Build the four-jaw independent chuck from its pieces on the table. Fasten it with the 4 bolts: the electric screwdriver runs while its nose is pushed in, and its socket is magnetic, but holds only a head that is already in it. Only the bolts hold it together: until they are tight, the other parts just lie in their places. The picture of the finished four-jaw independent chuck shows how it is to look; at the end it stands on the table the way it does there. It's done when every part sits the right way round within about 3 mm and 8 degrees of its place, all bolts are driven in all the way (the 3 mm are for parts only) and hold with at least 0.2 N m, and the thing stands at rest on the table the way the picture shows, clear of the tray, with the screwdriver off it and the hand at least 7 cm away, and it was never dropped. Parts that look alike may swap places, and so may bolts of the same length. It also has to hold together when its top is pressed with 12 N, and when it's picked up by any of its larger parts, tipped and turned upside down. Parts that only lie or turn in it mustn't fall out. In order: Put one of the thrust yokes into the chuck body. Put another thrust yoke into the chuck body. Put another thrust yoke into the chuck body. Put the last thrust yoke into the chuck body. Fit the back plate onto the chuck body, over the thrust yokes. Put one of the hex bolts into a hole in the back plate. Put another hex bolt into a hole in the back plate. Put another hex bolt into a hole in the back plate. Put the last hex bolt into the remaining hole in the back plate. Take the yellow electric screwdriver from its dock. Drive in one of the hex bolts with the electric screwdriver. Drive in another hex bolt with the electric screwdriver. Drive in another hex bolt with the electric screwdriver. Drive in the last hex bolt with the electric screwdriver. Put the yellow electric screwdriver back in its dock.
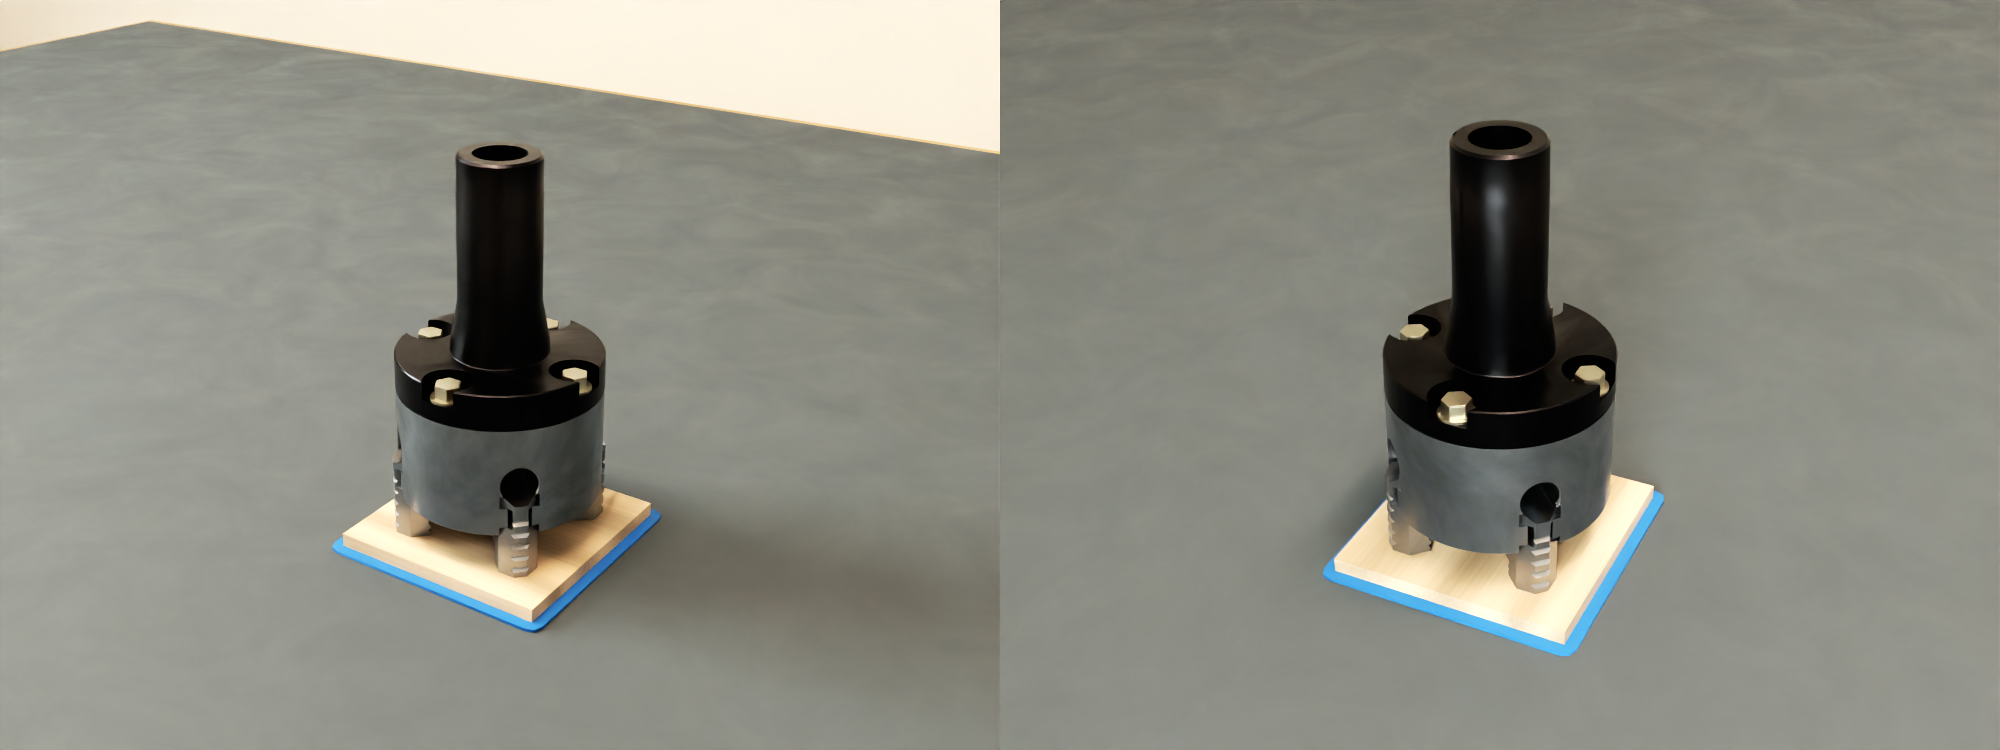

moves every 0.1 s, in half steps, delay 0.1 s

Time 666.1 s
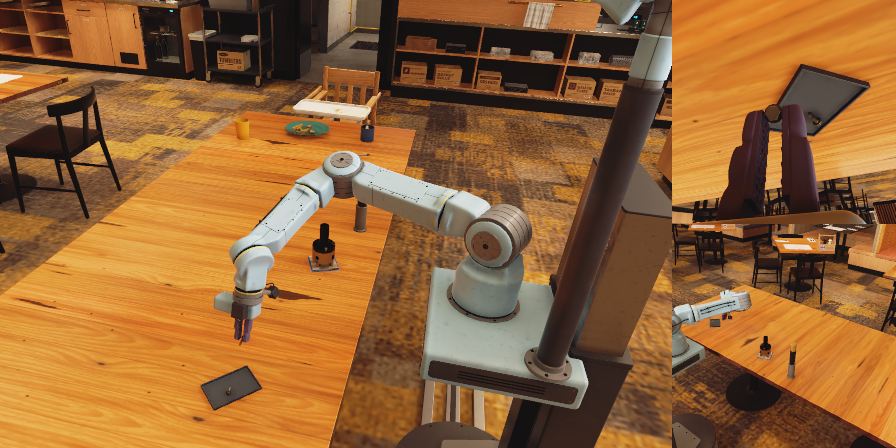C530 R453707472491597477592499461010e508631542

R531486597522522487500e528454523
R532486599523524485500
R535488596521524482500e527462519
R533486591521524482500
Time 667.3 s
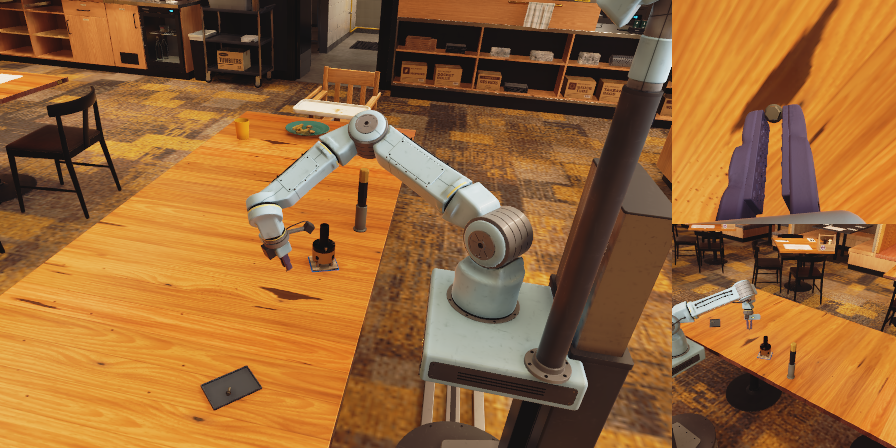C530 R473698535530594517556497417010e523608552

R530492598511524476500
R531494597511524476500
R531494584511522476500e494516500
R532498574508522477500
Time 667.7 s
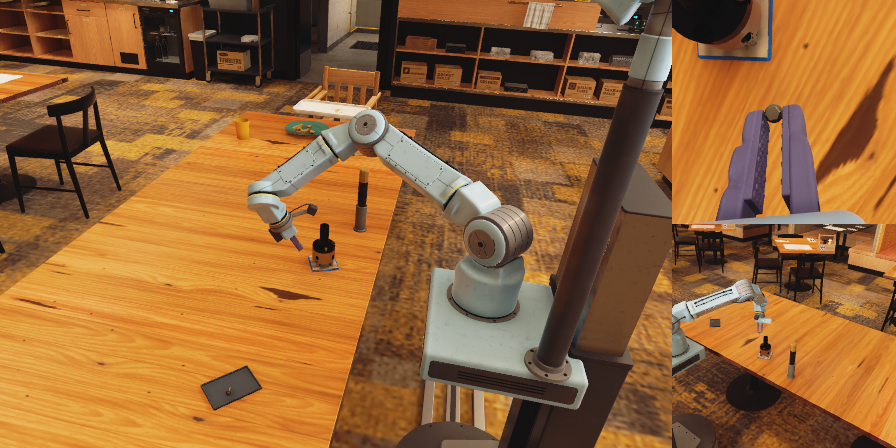C530 R480696556549585517539496408010e523608553

R531508560506520479500
R525514541504516482500
R520518522503512486500
R515518512504510489500
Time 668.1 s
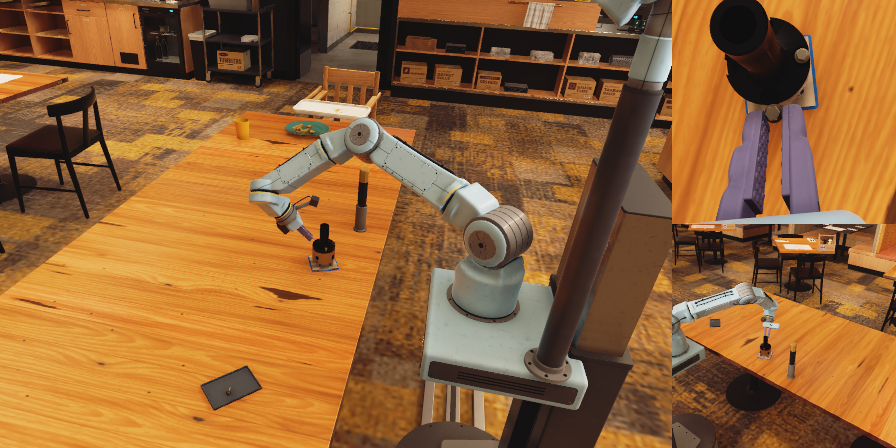C530 R487697570564576513524496403010e521614553

R509512503502506494500
R506506500501502498500
hold
hold
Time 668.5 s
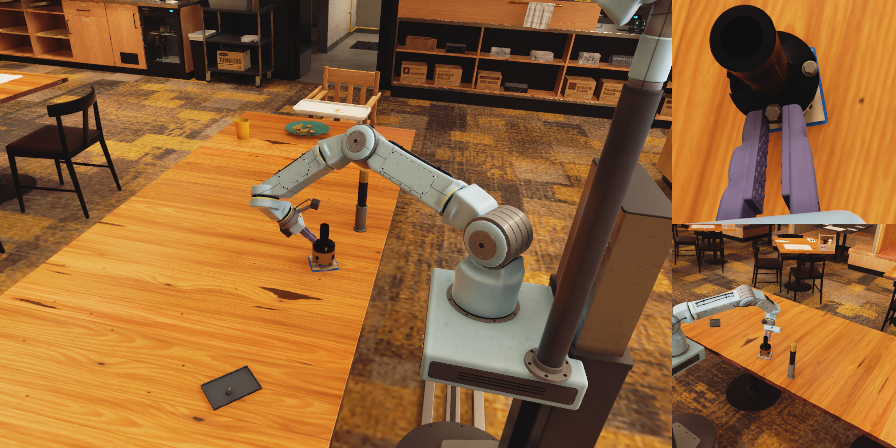C530 R489700571569572510519496402010e520617553

hold
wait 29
R499504502
R499508502
R500510500
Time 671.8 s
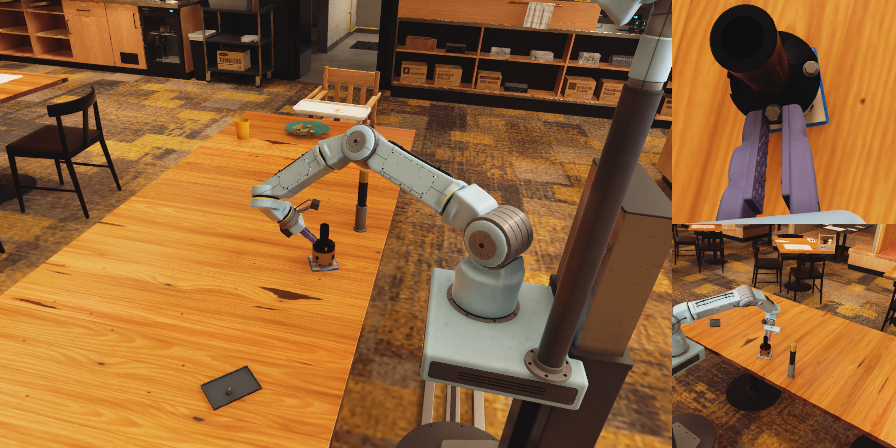C530 R489700571568572510519496402010e520617553

R500510500
R499510502
hold
R498504499
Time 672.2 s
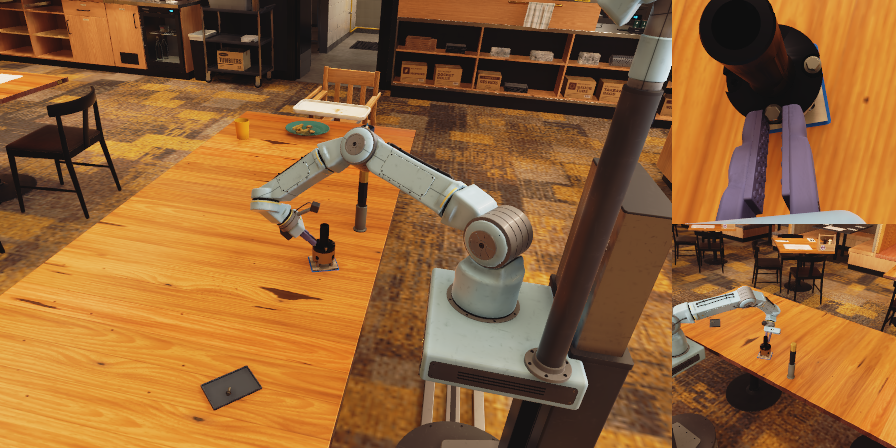C530 R489703572569572510519496402010e519619553

hold
R500504500
R500504500
R501506498
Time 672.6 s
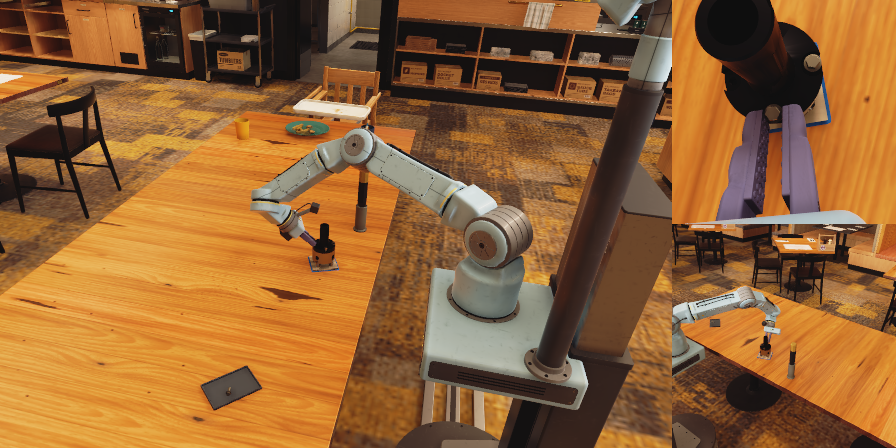C530 R489703572569572511519496402010e519620553

R501508498
hold
R500500500
hold
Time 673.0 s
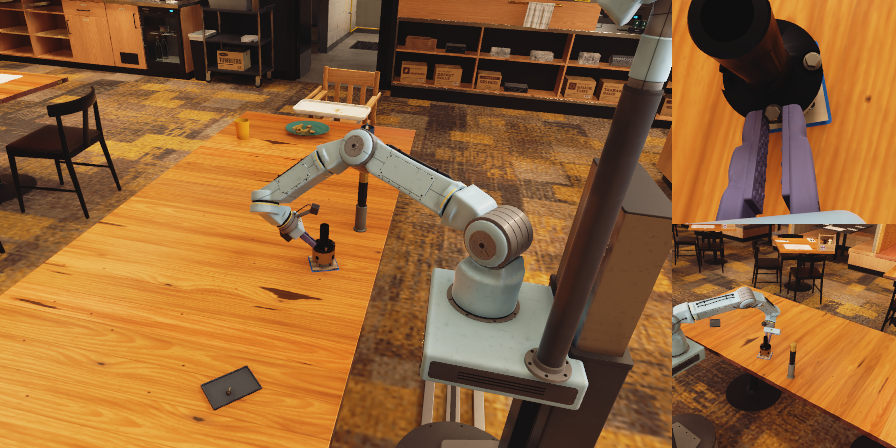C530 R489704571569572511519497402010e519620553

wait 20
R501500498
hold
hold
R499500497499500497515
R499500497499500497506
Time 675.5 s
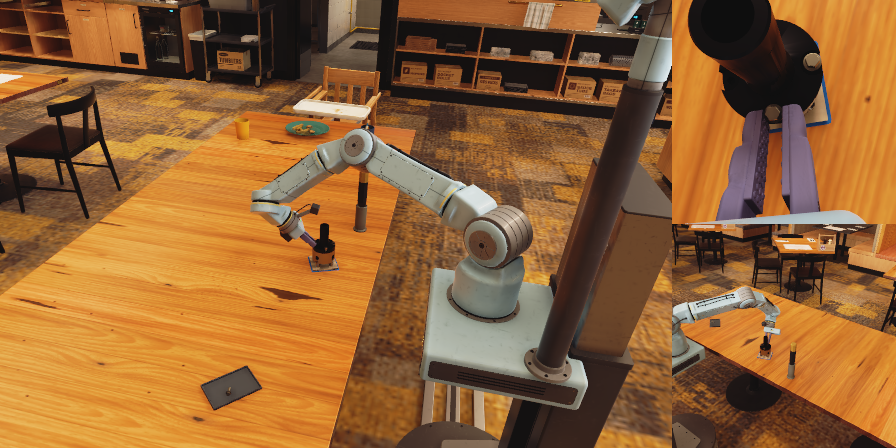C530 R489704571569572511519497402011e519620553

hold
hold
hold
hold
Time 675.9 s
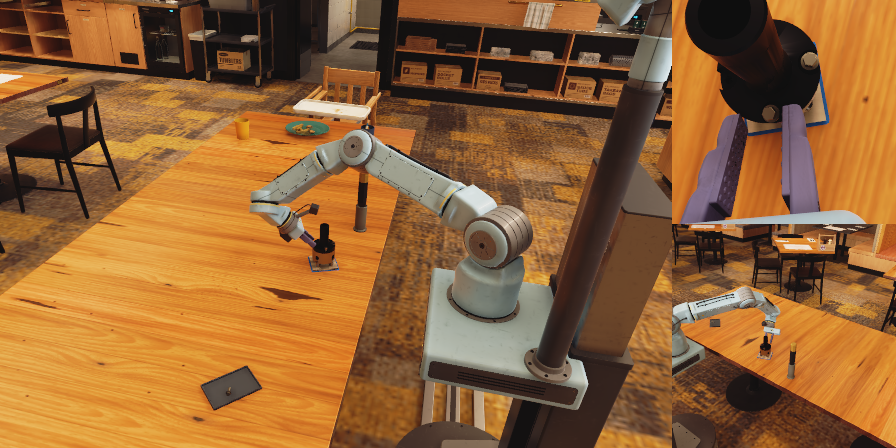C530 R489704571569571510519496402026e519620552

hold
hold
hold
R501498496
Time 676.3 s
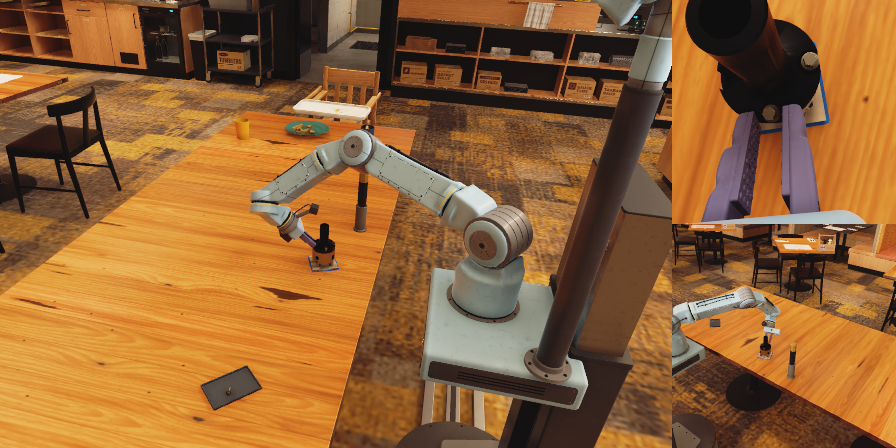C530 R489704571569571510519496402017e519620552

hold
R501498498
hold
hold
hold
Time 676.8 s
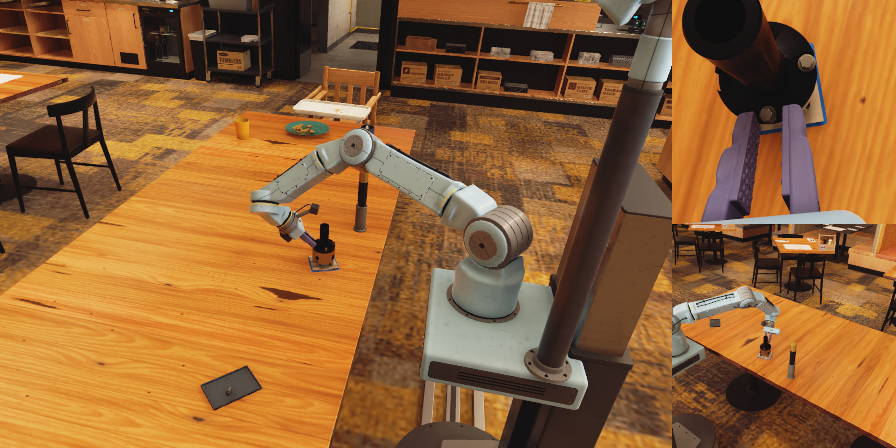C530 R489703571569571510519496402017e519620552

hold
hold
hold
hold
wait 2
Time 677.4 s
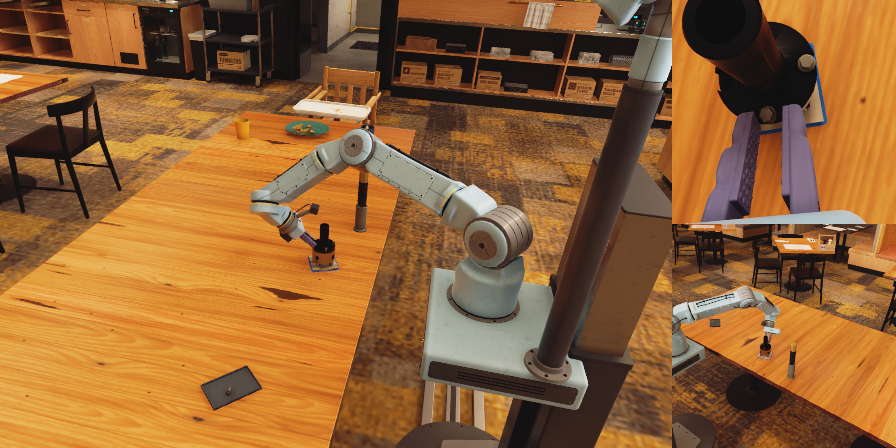C530 R489703571569571510519496402017e519620552

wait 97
R498494499499502502500
R496486499500504504500
R494478493500510506500
R491472484499514508500
R484474468498518510500
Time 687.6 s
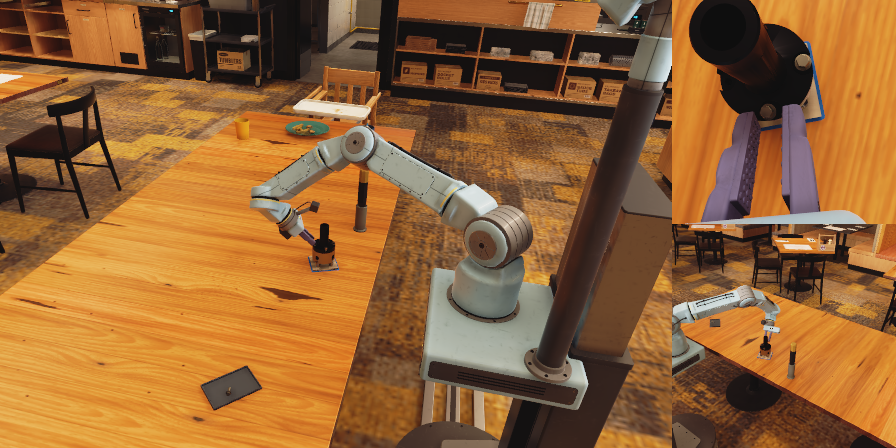C530 R488701570567573508515496401017e520618553

R478478449500524513500
R476490433500528517500e516488510
R476500421501528520500
R474506414502530518500e514500514
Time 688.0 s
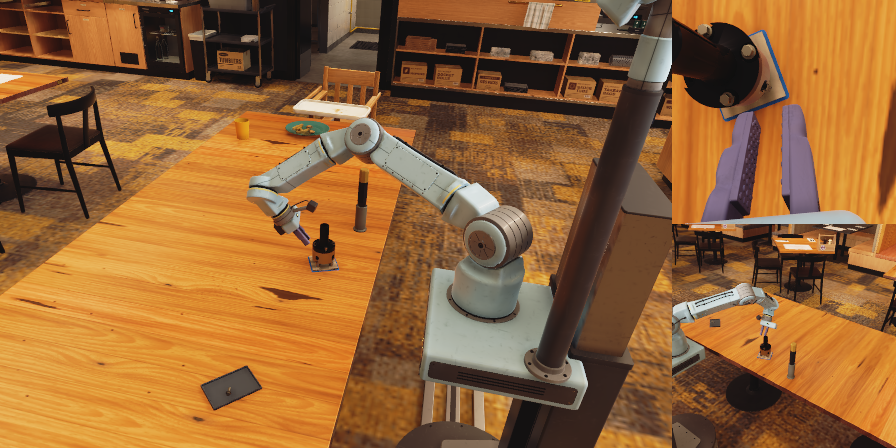C530 R484696559560580497498497400017e523613554

R468508407502532518500
R471510411504532518500
R475510412504530518500e508506507
R474508407506530519500
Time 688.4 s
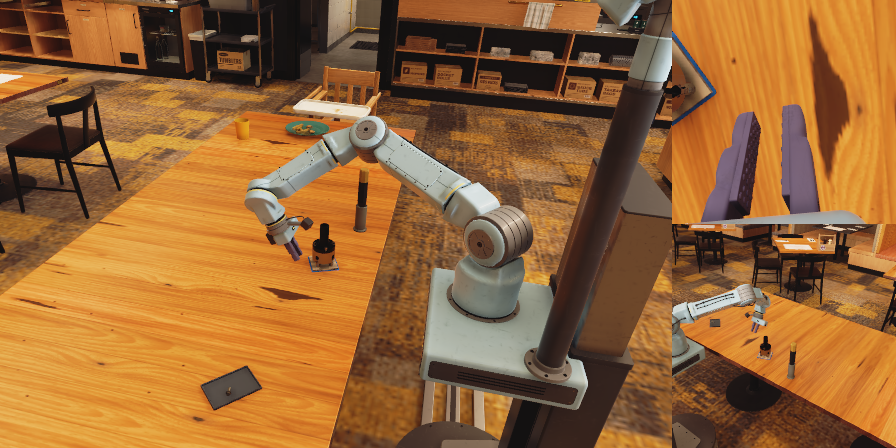C530 R478698540546588487476498403017e524613556

R474506409506530517500e496504499
R476504421505526515500
R480506444505520510500
R482506455505516508500
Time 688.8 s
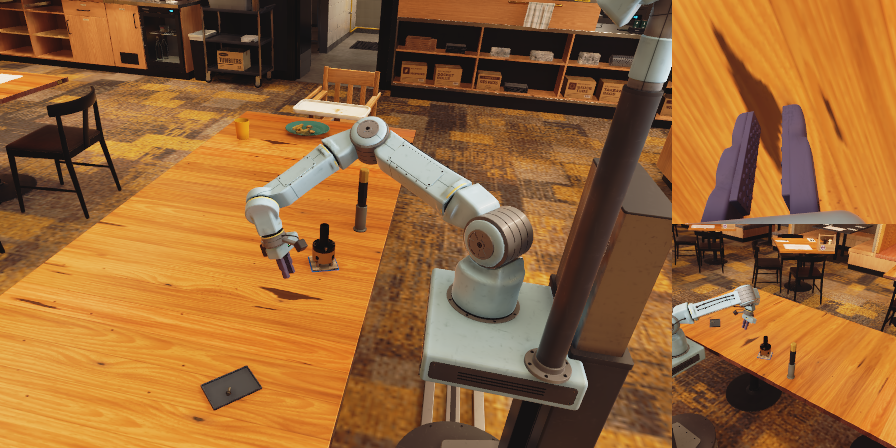C530 R472699521531593483456498410017e524614555

R482504455505516508500e488506491
R485504454504514508500
R484506456504514508500
R483504453505516508500
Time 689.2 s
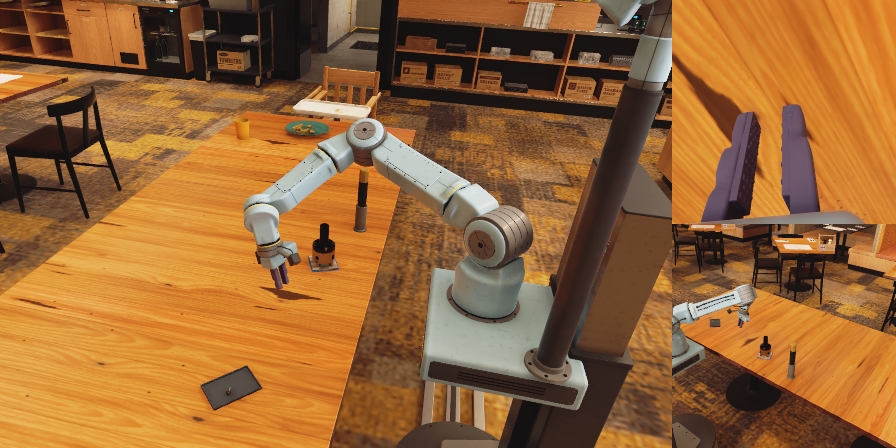C530 R469700511523596483446498416017e521615553

R485502454505516508500
R485502454506514507500
R485502454508514507500e480500478
R485504454508516507500
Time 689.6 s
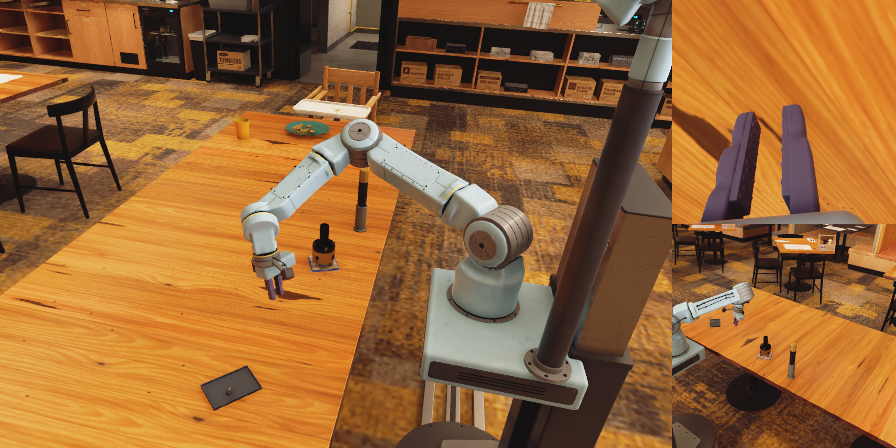C530 R465701500516598485436499423017e517613548

R486504452506516507500
R479504437509520510500
R472506419513528511500e456494439
R469508410515530512500
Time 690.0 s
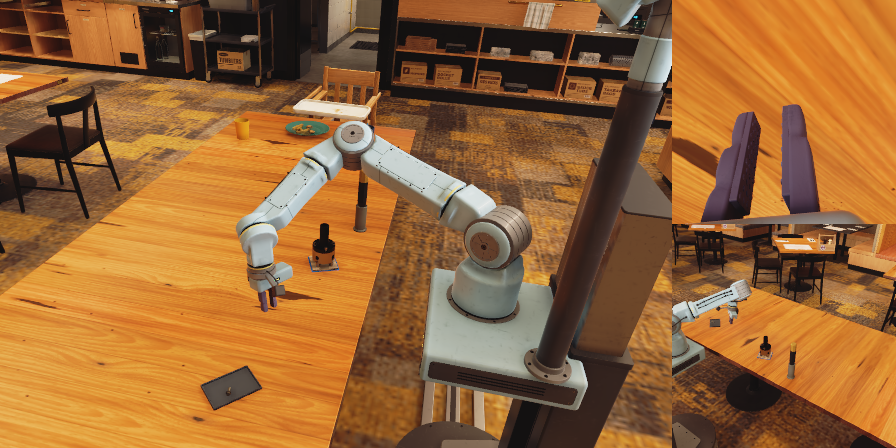C530 R461702489508599490427499432017e511613541

R467508409516530510500
R467506409516532510500e451500407
R469506410518532509500
R469508410518530509500
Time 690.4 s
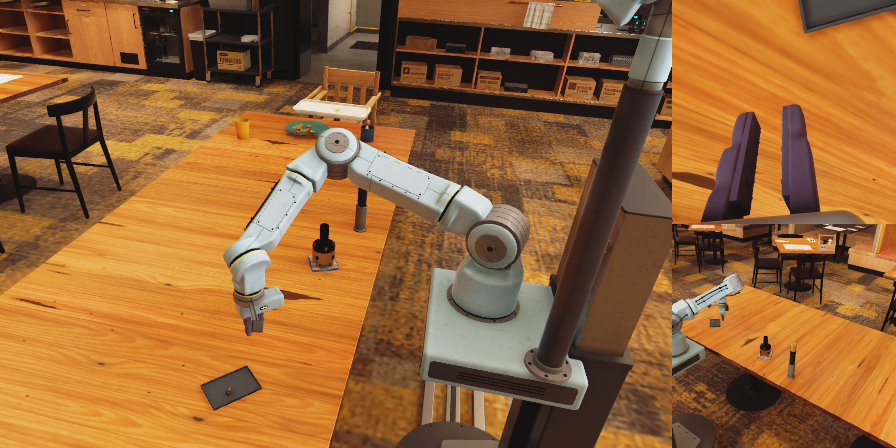C530 R454704469499600501413499451017e500612523

R469508405516530508500e463514386
R472510415517530506500
R475512425518528504500
R482518440516526504500
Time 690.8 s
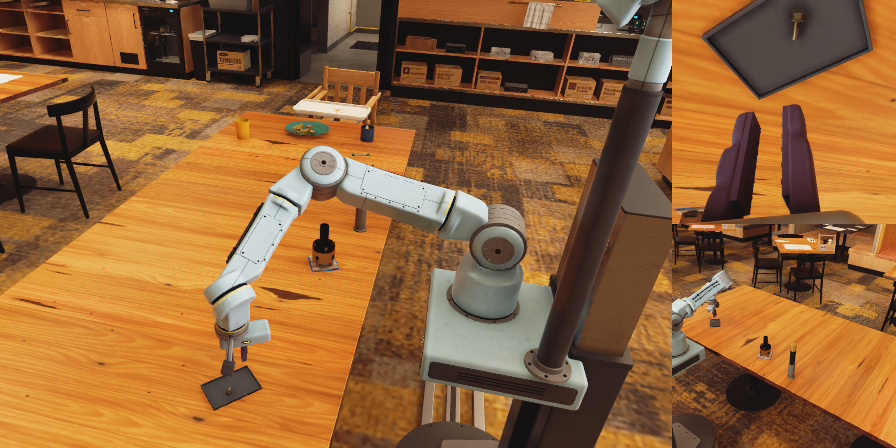C530 R448706449495599515404500473017e493614498

R488526457514524503500
R491528478512518502500
R496526494508514501500e495530473
R497520501506510500500
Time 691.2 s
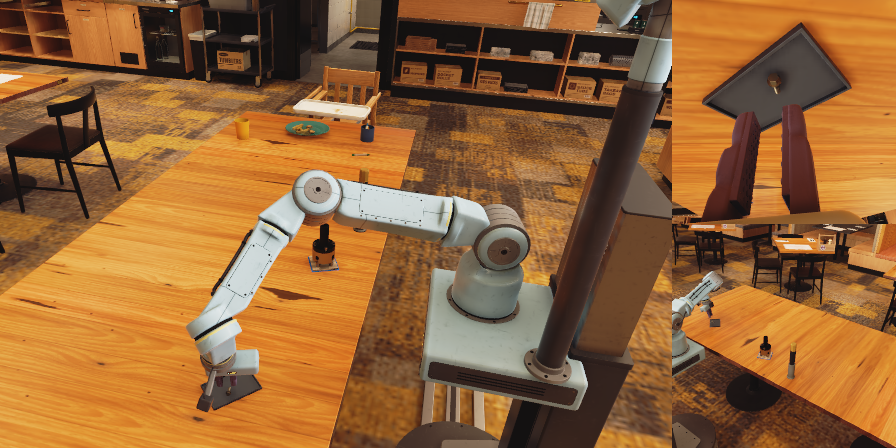C530 R445711439497596527400500490017e490620481

R499514502504506500500
R502506501
hold
hold
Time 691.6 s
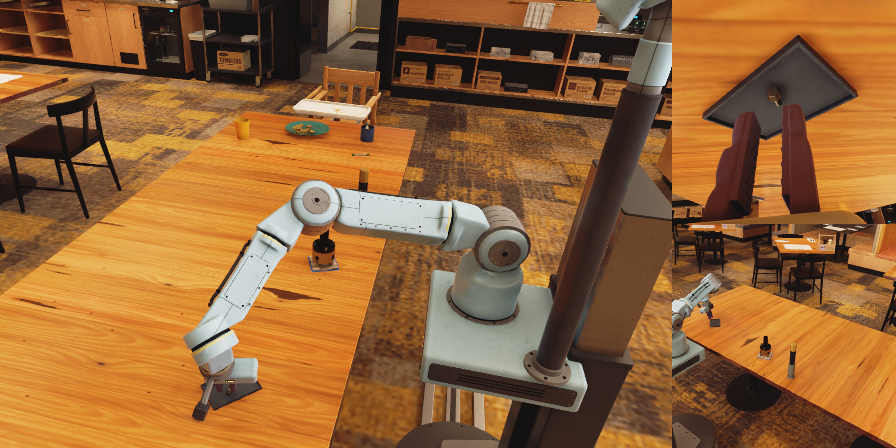C530 R444714439499595530400500496017e490624478

hold
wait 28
R500502500502500501500
R499506502508500501500
R500510504517502500500
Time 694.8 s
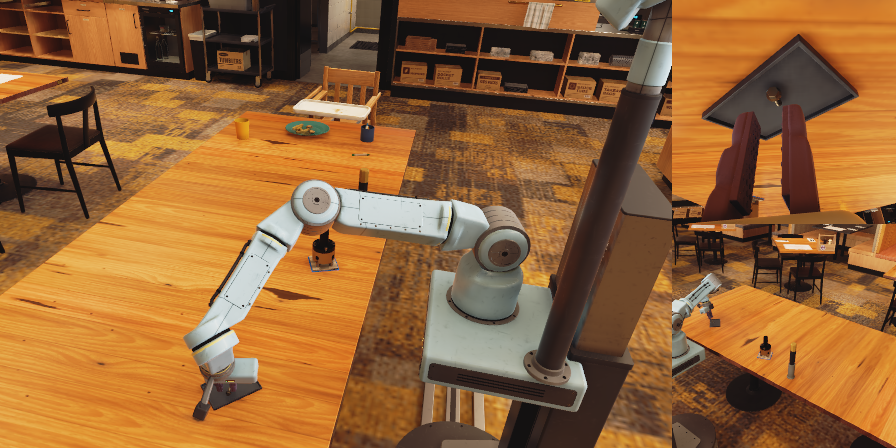C530 R444714439498595530400500495017e490624478

R501514509525502501500
R500518511532502501500
R500518511532502501500
R501518509525500501500
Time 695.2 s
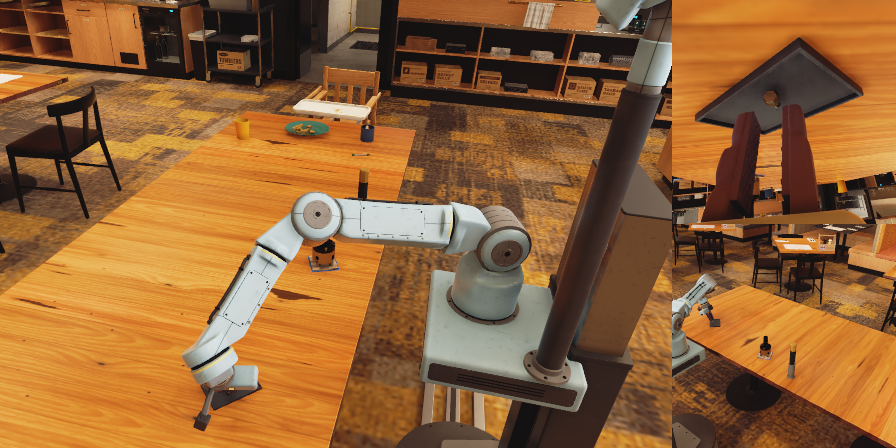C530 R444717441498588547400500497017e490626468

R504514508515500501500
R504508506506500500500
hold
R500502500
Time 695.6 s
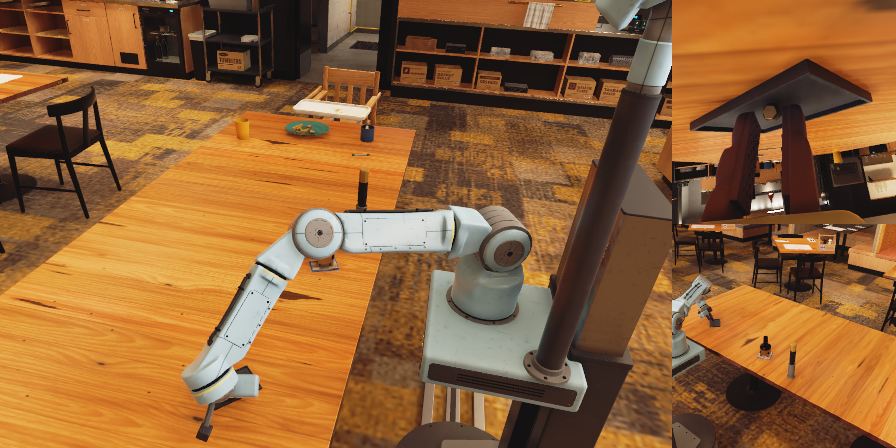C530 R445720443498582557400500497017e491630462

R500502500500500500483
R500500500
R500500500
hold
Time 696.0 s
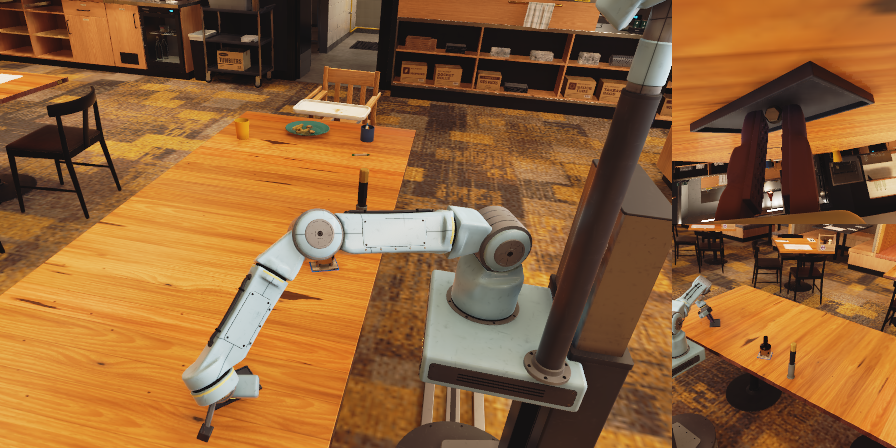C530 R445720443498582558400500497011e491630462

hold
hold
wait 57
R500496500
R500488500497500501500
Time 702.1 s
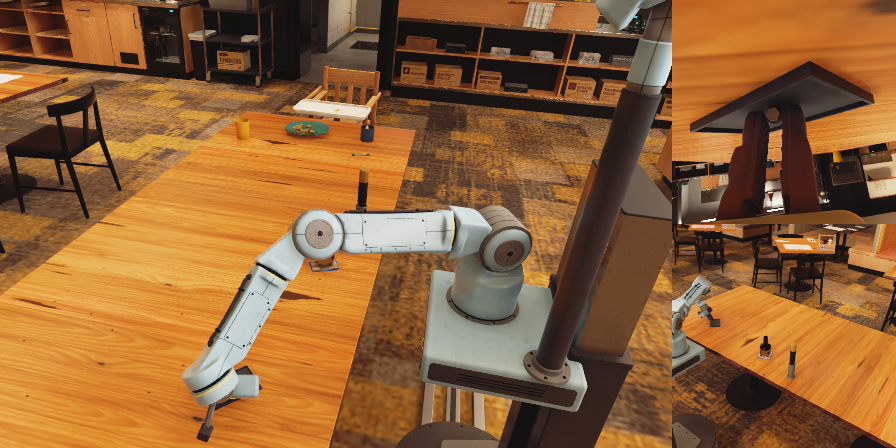C530 R445720443498582558400500497010e491630462

R500474504492500499500
R501460509487498500500
R505444517483498500500e501444560
R510430529481498499500
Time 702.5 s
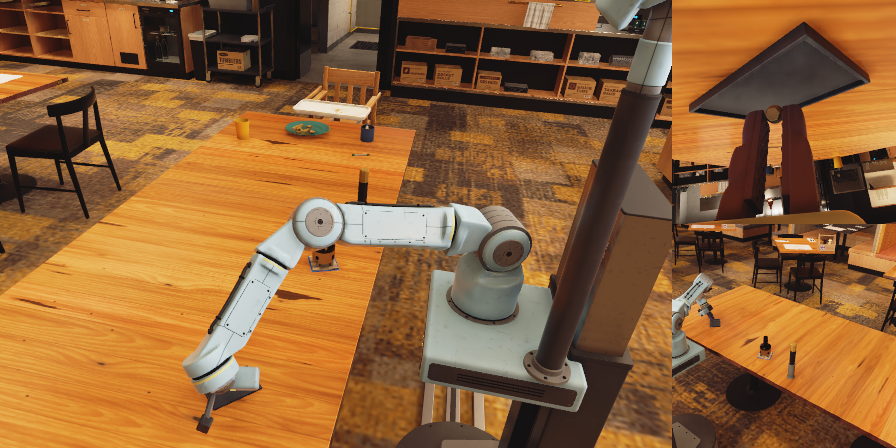C530 R445715444498585553400500496010e491624466

R516420544482498498500
R521414553480498497500e522418597
R522412557479498499500
R520416561479498499500
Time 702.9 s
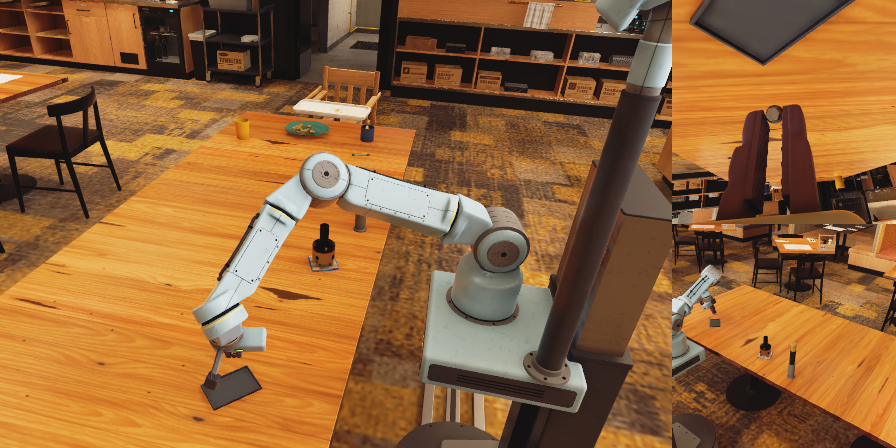C530 R448698452498592540400500494010e494607485

R521416563480498497500e545434598
R521418565482498498500
R521428572481498499500
R522444579479498499500e556462595
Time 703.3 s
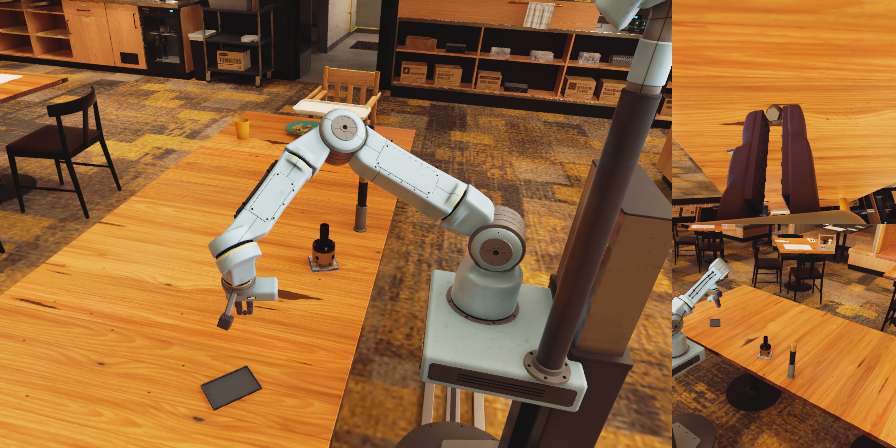C530 R453680466498597526400500493010e503592506

R524464586480498497500
R527478593480498497500e560488597
R532488597481498499500
R534498604480498497500e567506597
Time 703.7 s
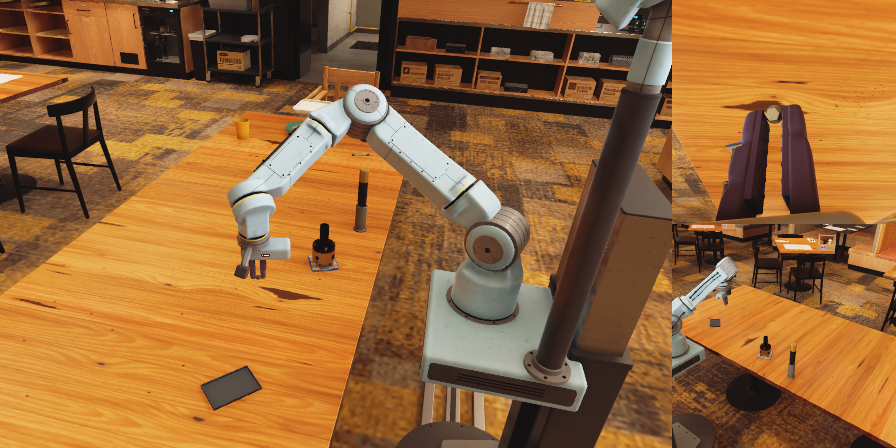C530 R459670485499599511400500491010e516586527

R533502602480498497500
R535502602480498497500e571518586
R537498597482498498500
R535500596482498498500e567522572
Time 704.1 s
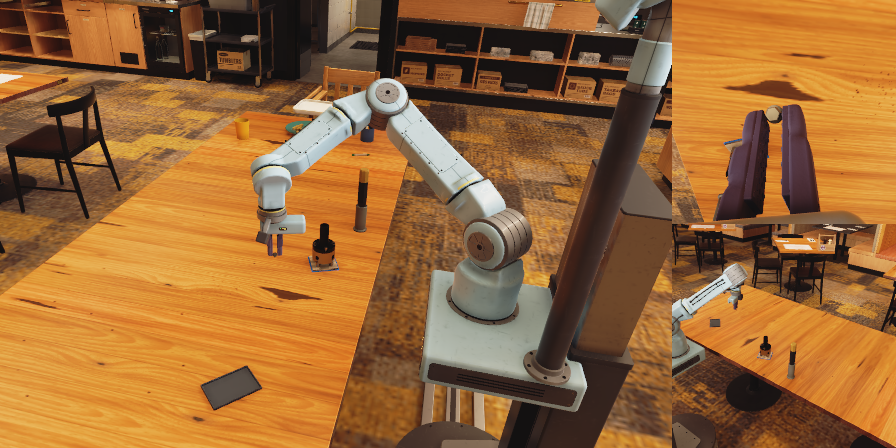C530 R466670507501600495401500489010e532588547

R534502598480498497500
R535502600480498497500
R535498600482498498500e562530551
R533498602482498498500
